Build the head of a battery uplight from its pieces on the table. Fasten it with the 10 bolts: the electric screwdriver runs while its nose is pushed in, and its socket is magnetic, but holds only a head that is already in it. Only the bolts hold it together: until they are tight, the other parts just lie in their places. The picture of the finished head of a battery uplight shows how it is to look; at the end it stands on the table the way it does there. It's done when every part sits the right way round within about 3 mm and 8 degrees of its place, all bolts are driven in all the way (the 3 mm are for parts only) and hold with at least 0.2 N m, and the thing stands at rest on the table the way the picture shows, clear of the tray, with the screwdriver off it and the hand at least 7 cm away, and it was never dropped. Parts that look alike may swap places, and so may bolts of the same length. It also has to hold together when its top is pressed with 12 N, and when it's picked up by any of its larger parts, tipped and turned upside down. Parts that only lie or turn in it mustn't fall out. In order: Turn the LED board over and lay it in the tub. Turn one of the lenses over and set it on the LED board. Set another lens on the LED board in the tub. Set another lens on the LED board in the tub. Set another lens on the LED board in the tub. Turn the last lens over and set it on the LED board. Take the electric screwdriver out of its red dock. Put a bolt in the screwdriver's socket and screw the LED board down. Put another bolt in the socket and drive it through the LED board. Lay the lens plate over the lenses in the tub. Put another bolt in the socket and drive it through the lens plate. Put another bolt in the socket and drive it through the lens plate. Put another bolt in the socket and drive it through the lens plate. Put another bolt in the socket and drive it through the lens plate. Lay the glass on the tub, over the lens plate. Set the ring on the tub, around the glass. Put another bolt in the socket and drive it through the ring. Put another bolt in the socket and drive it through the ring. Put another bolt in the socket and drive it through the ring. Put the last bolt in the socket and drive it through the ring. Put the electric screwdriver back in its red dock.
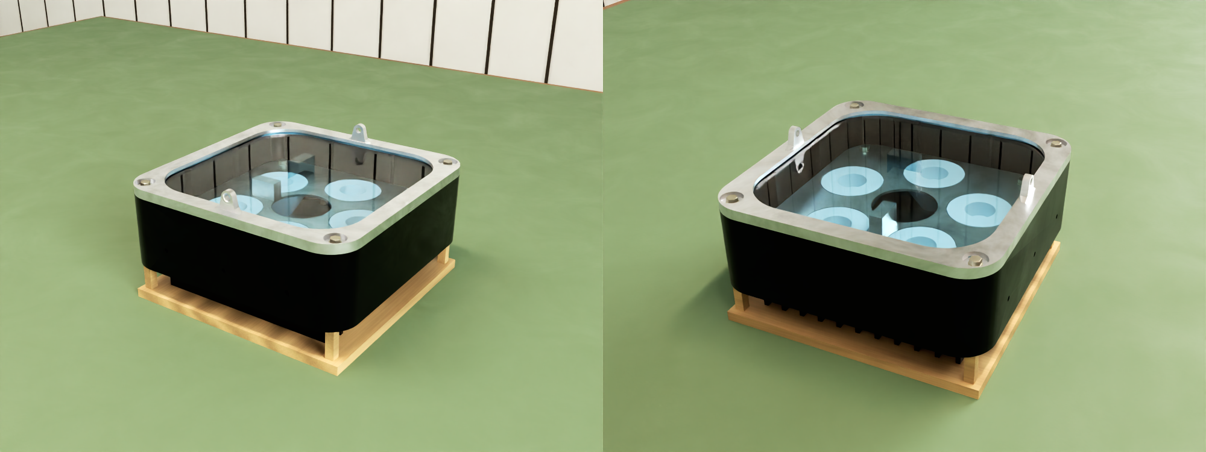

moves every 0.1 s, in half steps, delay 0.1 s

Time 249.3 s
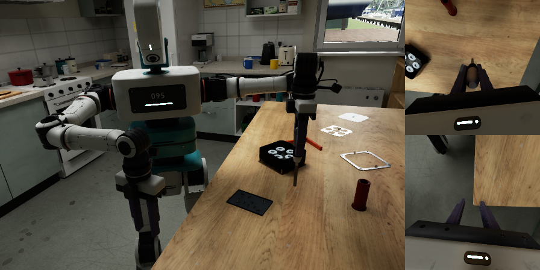C522 R456632399499600501587501451045e389571435 L567600441500600500487500401029e588560508

L468502496
hold
hold
hold
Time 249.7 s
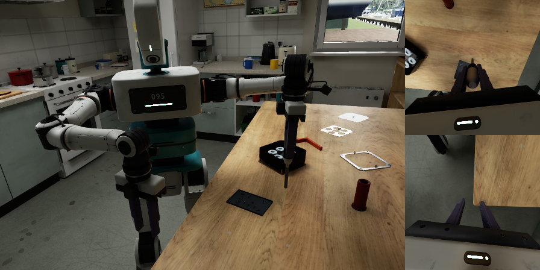C522 R456632399499600501587501451045e389571435 L563601441499600500487500401029e587560506

hold
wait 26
B500500502
R506500501 L504498505 B500500508
R518500501500496500500 L510498515500496500500 B500500518
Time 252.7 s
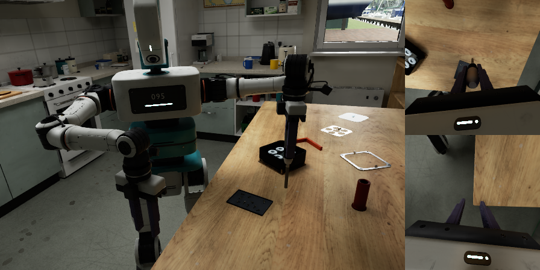C522 R456632399499600501587501451045e391571435 L563601441499600500488500401029e587560508

R530500503500492500500 L521498525500494500500 B500500528
R537498504500492500500 L526498532499492502500 B500500538
R538498505500492500500 L524498536499492502500 B500500546
R537500507500492500500 L519500535500492500500 B500500554
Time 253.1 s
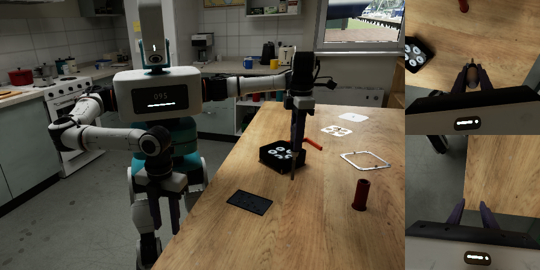C522 R476632401499600501593501464045e409571430 L575601458499600499502499400029e590561530

R534500509498492499500 L516500534503492499500 B500500561
R531500510498494499500 L515498531502494501500 B500500567
R527500510498494499500 L512498529500494500500 B500500572
R522498510 L507498524500494500500 B500500576
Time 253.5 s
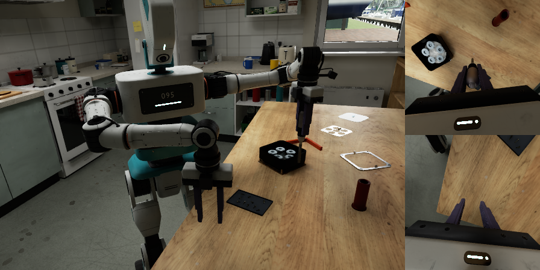C522 R508632411499600501599501488045e437571426 L590601491499600499527500404029e587563565

R516498509500496500500 L503498520 B500500578
R511500506 L501498514500498500500 B500500579
R507500504498498499500 L500498509 B500500578
B500500577
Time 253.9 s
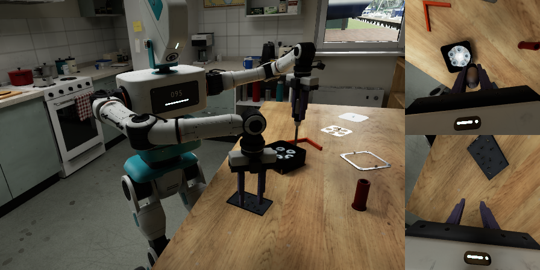C522 R538632431499600500599501515045e466570428 L596601530499600499551500414029e574563599

R496500498 L499498497 B500500574
R494500494500502500500 L500498491 B500500570
R491500491 L501498485500502500500 B500500565
R490500485500504500500 L503498481500504500500 B500500559
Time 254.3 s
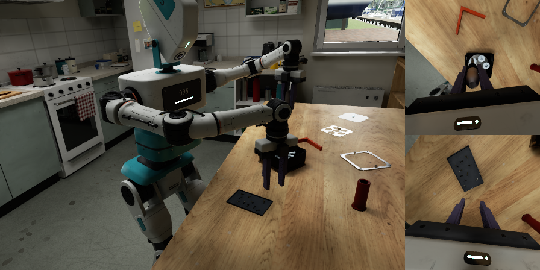C522 R558632452499600499593501536045e487570432 L593601561499600499569499428029e557563623

R485500481501506498500 L506498476500506500500 B500500552
R483500477501506498500 L507498470500506500500 B500500543
R483500473500506500500 L507498465503506499500 B500500534
R482500470502508501500 L510498465503508499500 B500500525
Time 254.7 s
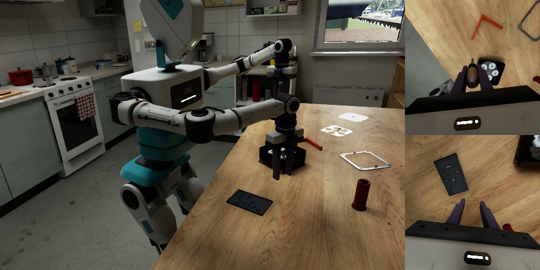C522 R566632464500600499589501547045e498571433 L589601576500600499576499435029e548562633

R479500468502508501500 L512498461500508500500 B500500515
R478500465500508500500 L511498458498508499500 B500500506
R480500469500508500500 L510498460500508500500
R486500476500506500500 L509498471500506500500
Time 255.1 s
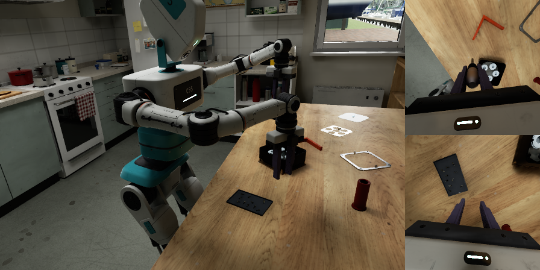C522 R565632461499600500590501545045e496571427 L590601573500600499575500434029e551561629

R490500485500504500500 L505498482498504499500
R495500493 L502498492
hold
hold
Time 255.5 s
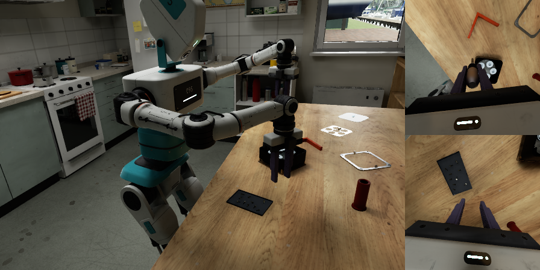C522 R563632458500600500591500542045e494571425 L591601570500600499573499432029e552561628

hold
hold
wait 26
R500500500500500500489
R491502500500508500500
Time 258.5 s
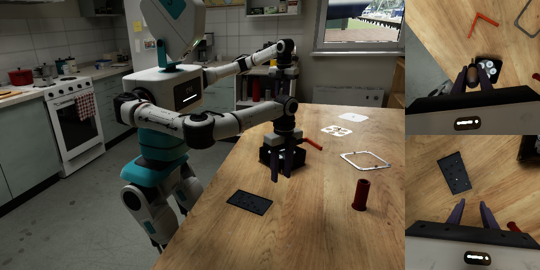C522 R563632458499600500591501542045e494571425 L591601570500600499573499432029e552561628

R482504499500518500479
R469508499500532500500
R454512500500546500468
R439518499502562501500
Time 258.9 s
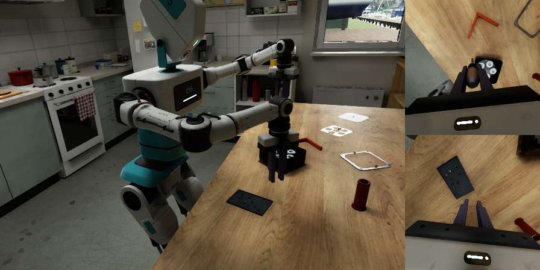C522 R556634458500600499598500520014e490573421 L591601570500600498573499432029e552561628

R427520497502574501494
R421522498501580503500
R421524498501580503500
R428524498499572502500
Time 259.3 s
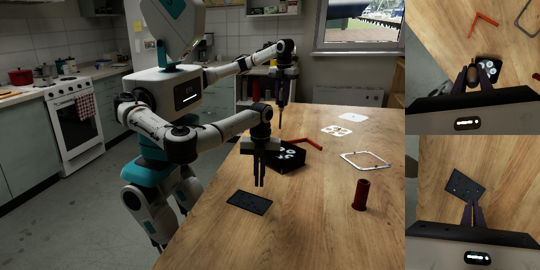C522 R540639457500600500593500462005e479577412 L591601570500600498573499432029e552561628

R440520497499562502500
R457514500501546503500
R472508501502530501500
R484504500502514501500
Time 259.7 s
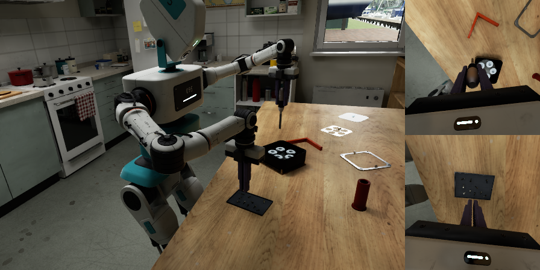C522 R530642457500600501573501432005e473579408 L591601570500600498573499432029e552561628

hold
hold
hold
hold
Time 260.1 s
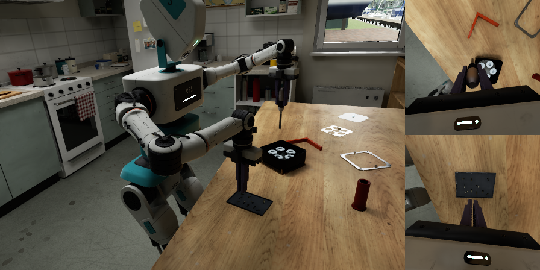C522 R529642457499600501572501431005e472580407 L591601570500600499573499432029e552561628

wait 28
R502500501
R509504500498496499500
R519508499498488499500
R535516503500478500500
R549524506500468500500
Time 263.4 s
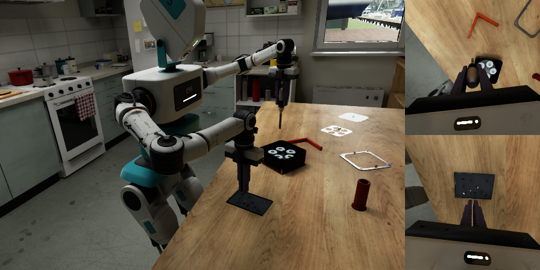C522 R532643457499600500577501436005e475580409 L591601570500600499573499432029e552561628

R557530504500462500500
R559532500500462500500
R551532502501468498500
R539528503499476497500
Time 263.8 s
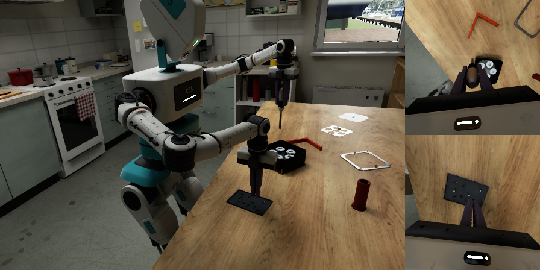C522 R544650458498600500591502459005e483582416 L591601570500600499573499432029e552561628

R521520502499486497500
R511514501
R503506499500498500500
hold
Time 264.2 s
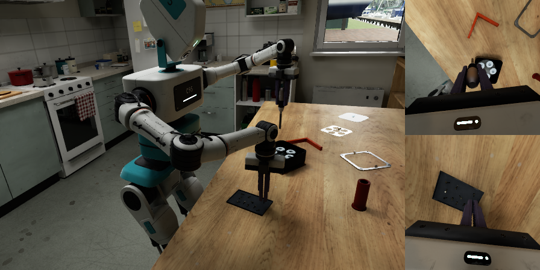C522 R549654458499600500595501467005e485584418 L591601570500600498573499432029e552561628

hold
R500500500
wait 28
R501504503
R503512506500498500500
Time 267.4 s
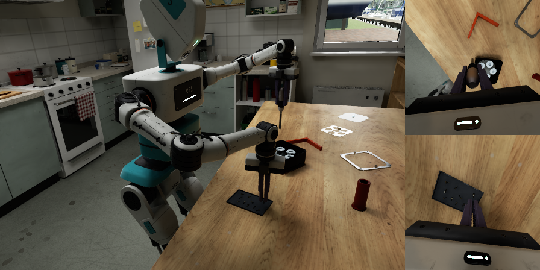C522 R549654458499600500595501468005e485584418 L591601570500600499573499432029e552561628

R504520509
R504524509501496498500
R503520506
R501516503
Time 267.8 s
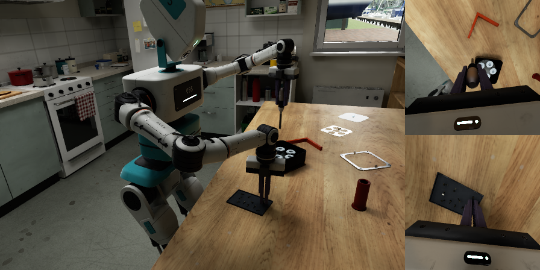C522 R550659460499600500595501470005e486586419 L591601570500600499573499432029e552561628

R500510500
R500506500
hold
hold
